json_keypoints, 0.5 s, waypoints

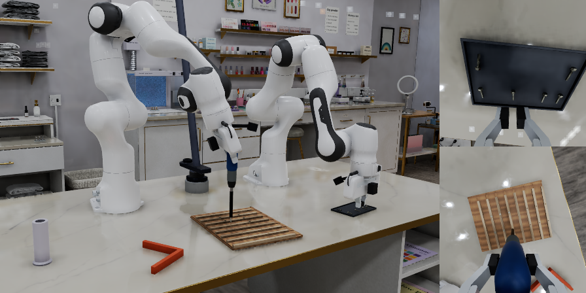R 456 -142 236, 11 33 -94, 94 -33 -1, 34. L 555 354 36, 0 0 -100, -22 98 0, 10. Camera 1574 -923 509, -82 54 -17, 55 84 1
{"right": {"points": [443.3, -181.8, 348.1, 430.6, -133.1, 235.8, 481.8, -151.1, 235.3]}, "left": {"points": [554.8, 354.3, 155.6, 551.6, 368.6, 35.6, 557.9, 339.8, 35.7]}}

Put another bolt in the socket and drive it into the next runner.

{"right": {"points": [443.7, -183.1, 342.7, 447.0, -140.0, 230.3, 466.2, -146.7, 230.1]}, "left": {"points": [551.1, 353.1, 143.8, 548.1, 367.5, 23.8, 553.9, 338.4, 23.8]}}
